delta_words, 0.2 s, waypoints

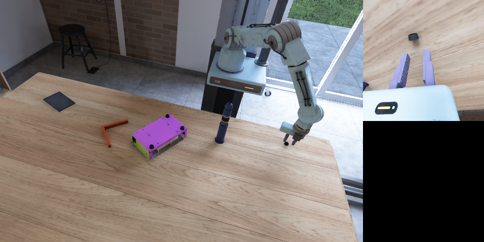R 579 774 714, 4 100 6, 86 0 -51, 27. Base. Camera 825, 5 69 73, 100 -7 0

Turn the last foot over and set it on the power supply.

R left 1 down 3
